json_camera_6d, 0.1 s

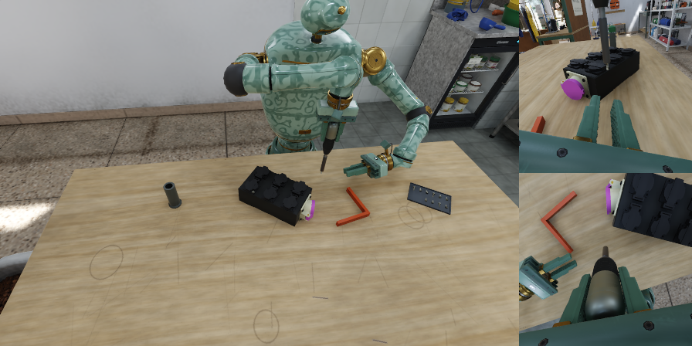R 225 -115 842, 0 70 71, -100 -3 3, 34. L 328 -4 974, -97 26 0, -12 -45 89, 16. Base. Camera 797, 1 -69 -72
{"right": {"position": [0.225, -0.115, 0.842], "rotation": [-0.047, 0.711, -0.701, -0.999, -0.035, 0.031], "gripper": 0.034}, "left": {"position": [0.328, -0.004, 0.974], "rotation": [-0.230, -0.855, -0.465, -0.122, -0.449, 0.885], "gripper": 0.016}, "base": [0.000, 0.000, 0.000]}

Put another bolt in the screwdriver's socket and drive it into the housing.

{"right": {"position": [0.181, -0.115, 0.840], "rotation": [-0.047, 0.714, -0.699, -0.999, -0.037, 0.030], "gripper": 0.024}, "left": {"position": [0.348, -0.002, 0.976], "rotation": [-0.333, -0.933, -0.135, 0.022, -0.150, 0.988], "gripper": 0.016}, "base": [0.000, 0.000, 0.000]}
